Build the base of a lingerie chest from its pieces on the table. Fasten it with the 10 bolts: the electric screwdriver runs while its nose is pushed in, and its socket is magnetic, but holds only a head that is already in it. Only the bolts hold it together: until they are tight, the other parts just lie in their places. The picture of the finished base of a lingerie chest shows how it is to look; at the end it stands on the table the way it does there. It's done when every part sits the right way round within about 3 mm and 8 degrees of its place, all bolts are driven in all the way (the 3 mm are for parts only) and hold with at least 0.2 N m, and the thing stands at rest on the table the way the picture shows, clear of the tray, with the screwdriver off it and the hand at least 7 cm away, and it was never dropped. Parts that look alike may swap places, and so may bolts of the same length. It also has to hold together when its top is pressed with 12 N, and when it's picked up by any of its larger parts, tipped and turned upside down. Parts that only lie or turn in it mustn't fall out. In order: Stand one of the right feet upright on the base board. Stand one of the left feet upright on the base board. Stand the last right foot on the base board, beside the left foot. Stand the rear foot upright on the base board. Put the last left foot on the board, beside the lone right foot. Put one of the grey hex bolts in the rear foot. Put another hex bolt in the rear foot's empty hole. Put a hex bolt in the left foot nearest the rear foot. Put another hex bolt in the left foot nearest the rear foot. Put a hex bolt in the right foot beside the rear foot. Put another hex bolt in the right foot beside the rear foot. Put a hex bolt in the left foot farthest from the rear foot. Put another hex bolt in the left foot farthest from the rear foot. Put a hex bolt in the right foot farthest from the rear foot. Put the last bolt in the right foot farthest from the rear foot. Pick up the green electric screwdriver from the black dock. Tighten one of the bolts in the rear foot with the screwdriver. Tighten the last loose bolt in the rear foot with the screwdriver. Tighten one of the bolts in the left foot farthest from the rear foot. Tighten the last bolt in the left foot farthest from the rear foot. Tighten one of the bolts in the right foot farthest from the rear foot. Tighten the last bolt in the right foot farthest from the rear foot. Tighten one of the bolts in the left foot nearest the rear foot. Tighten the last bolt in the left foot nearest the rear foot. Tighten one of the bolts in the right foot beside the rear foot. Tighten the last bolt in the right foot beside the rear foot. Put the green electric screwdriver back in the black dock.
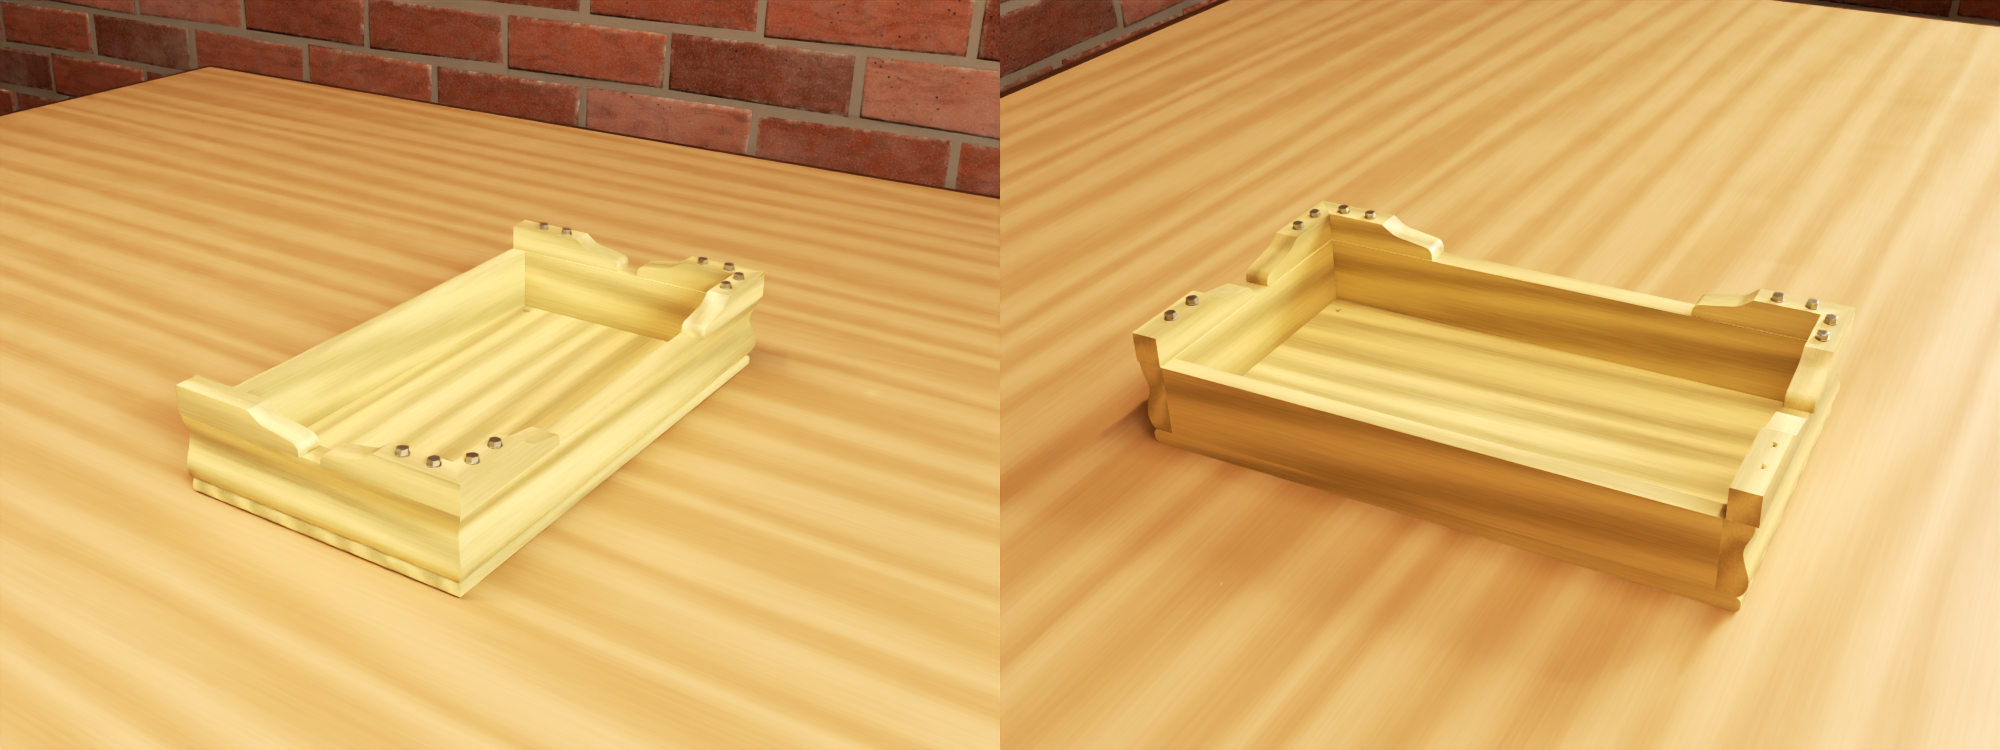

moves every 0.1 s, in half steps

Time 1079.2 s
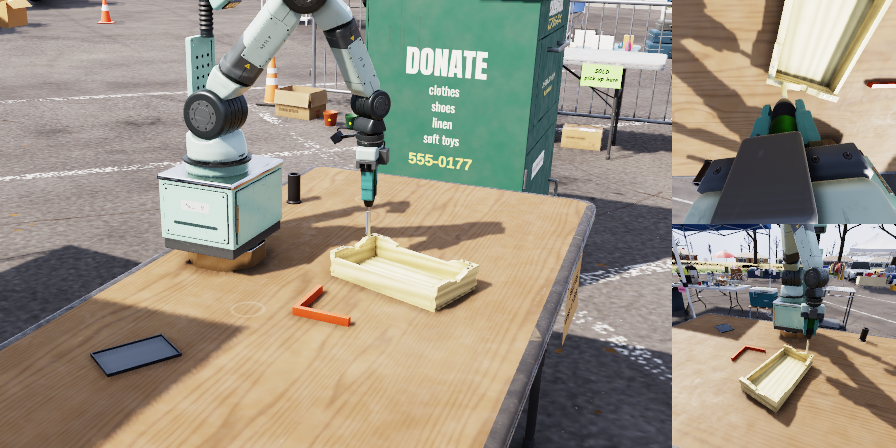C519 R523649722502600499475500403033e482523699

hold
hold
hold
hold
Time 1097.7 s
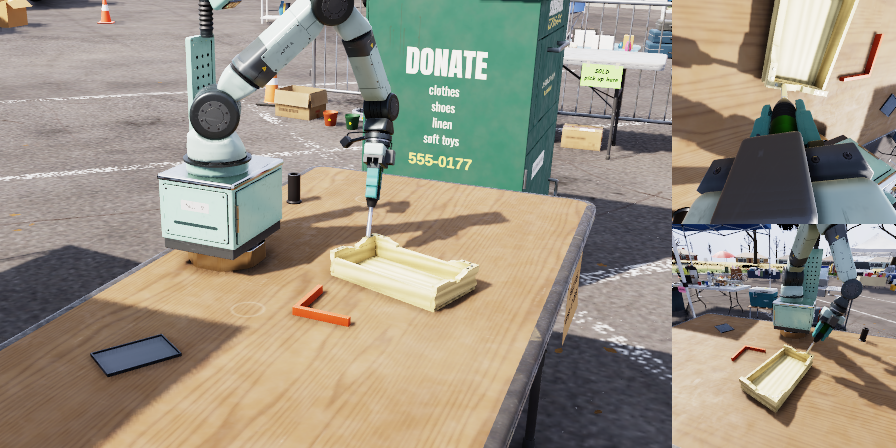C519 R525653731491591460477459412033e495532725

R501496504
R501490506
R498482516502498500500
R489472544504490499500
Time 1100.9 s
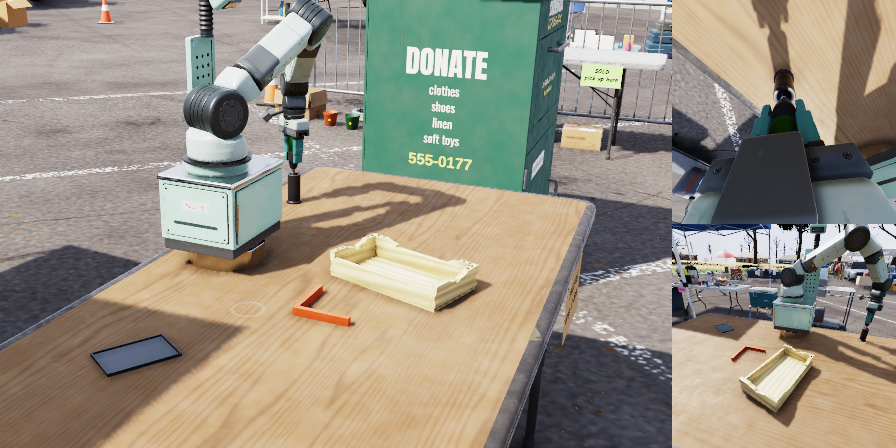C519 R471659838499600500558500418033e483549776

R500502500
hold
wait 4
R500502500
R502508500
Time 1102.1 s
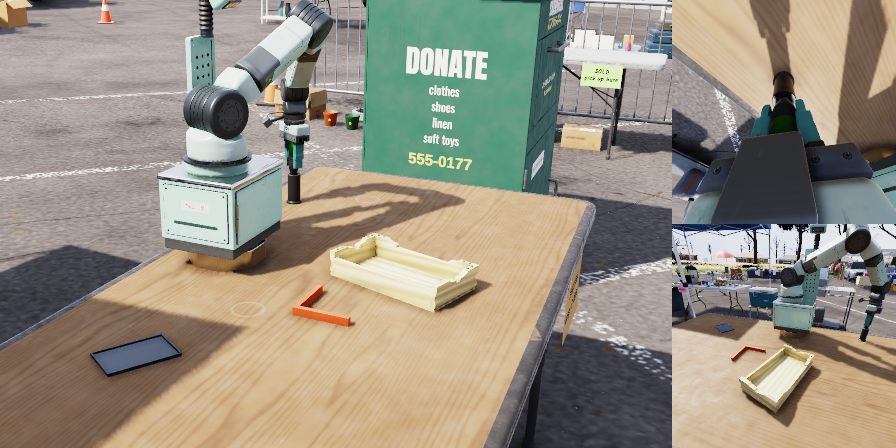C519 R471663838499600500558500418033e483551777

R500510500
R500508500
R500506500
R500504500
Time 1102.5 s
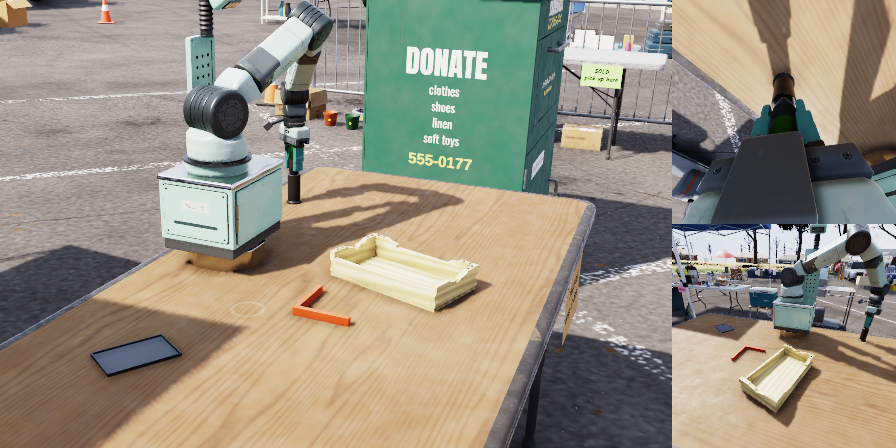C519 R472665838500600500558500418033e483552778

R500504500
R500506500e506508501
R500506500
R500498500
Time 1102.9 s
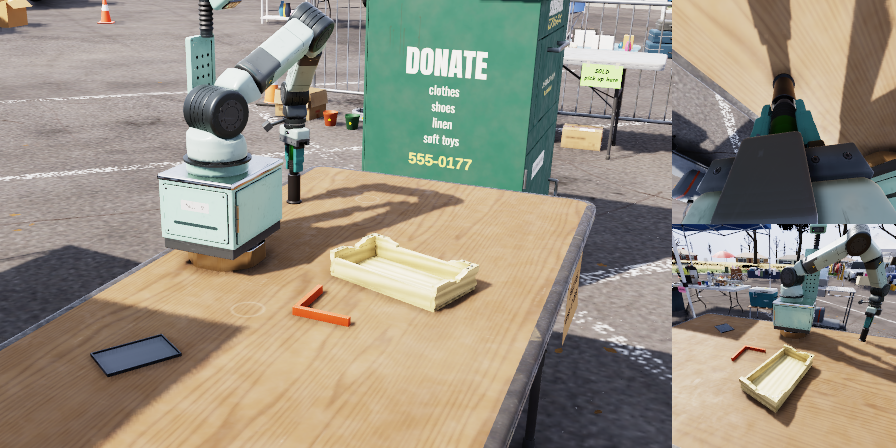C519 R472665838500600500558500418033e484553778

hold
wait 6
R500500500500500500522
R498500498
hold
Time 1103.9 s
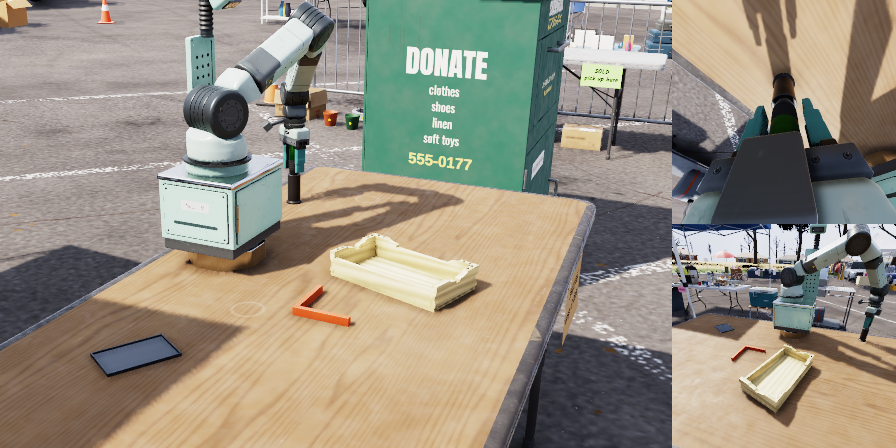C519 R471665838499600500558500418051e484553778

R500500500
hold
R500484500
R500462498
R500440498
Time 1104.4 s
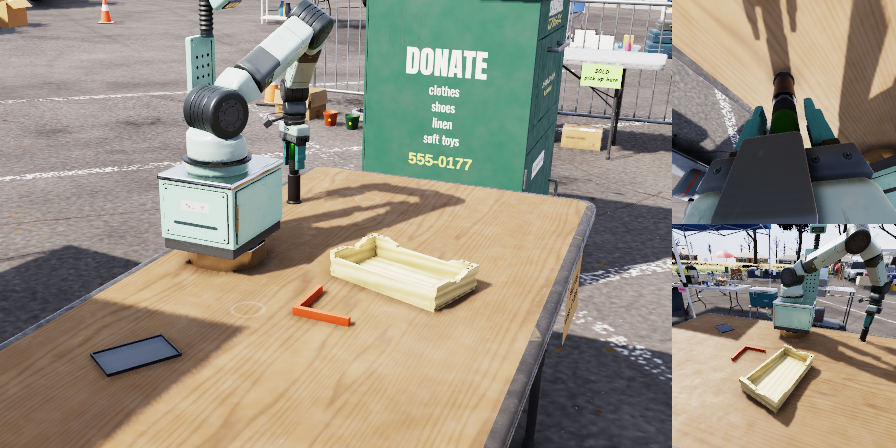C519 R471661838500600500558500418055e483550777

R500428500
R500420500
R500416500
R500424498
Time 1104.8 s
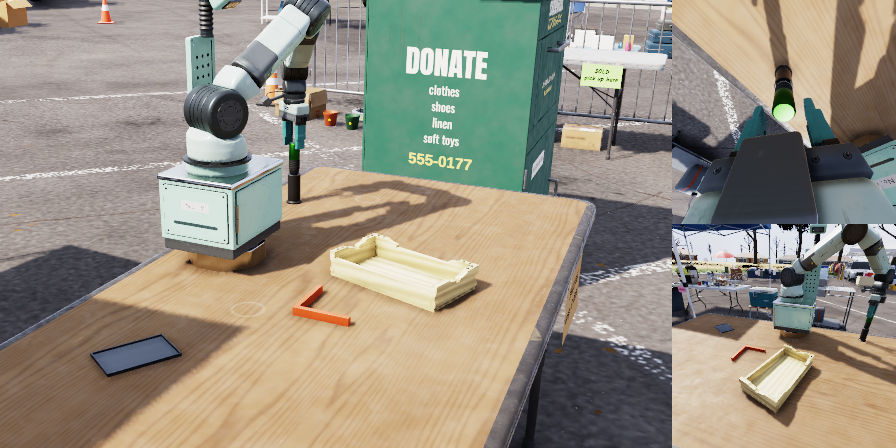C519 R471645838500600500558500418055e481541771

R500438498
R500462500
hold
hold
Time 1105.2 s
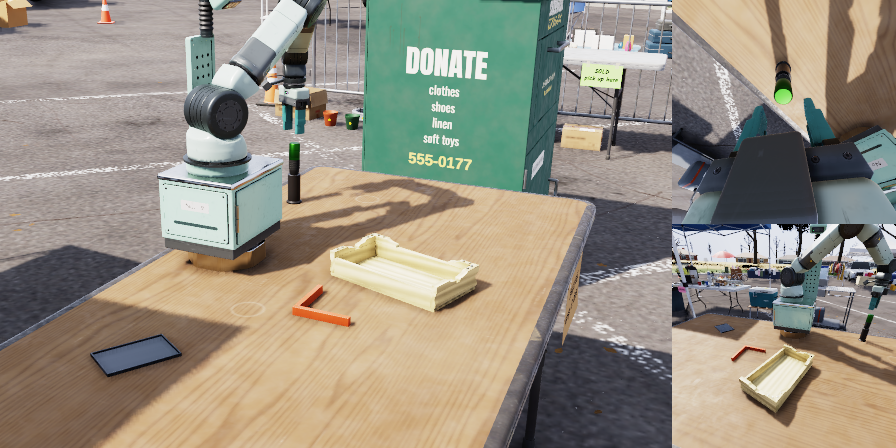C519 R471635838499600500558500418055e479537767

hold
R500500500
hold
hold
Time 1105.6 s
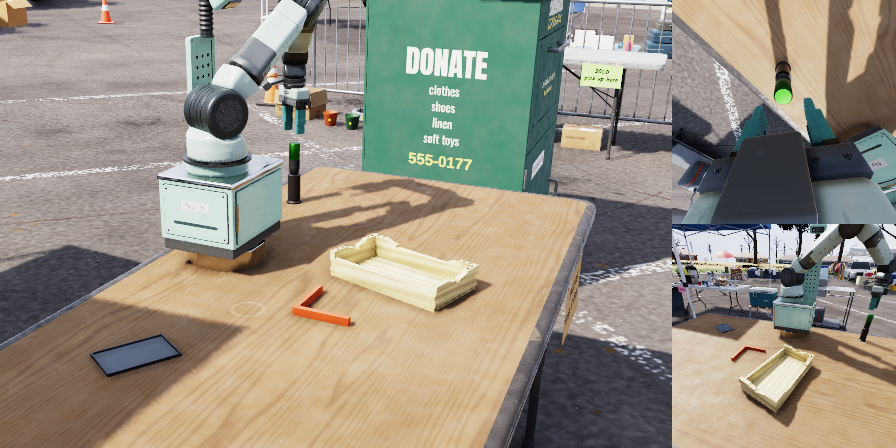C519 R471636838499600500558500418055e479537767

hold
hold
hold
hold
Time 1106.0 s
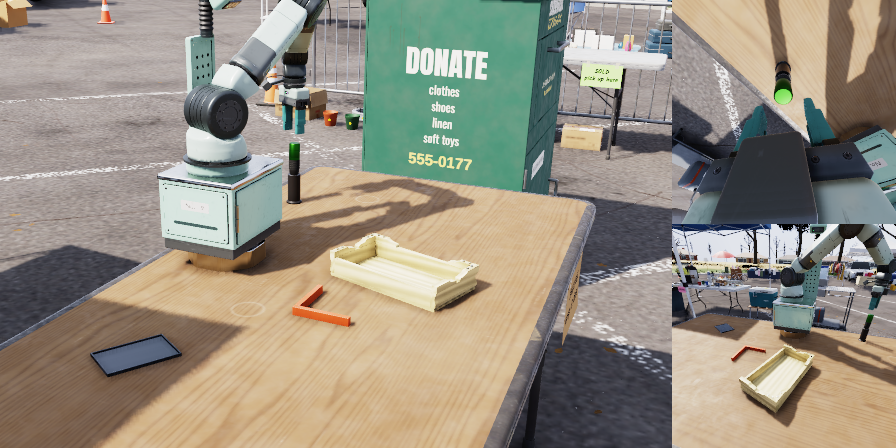C519 R471636838499600500558500418055e479537767

done
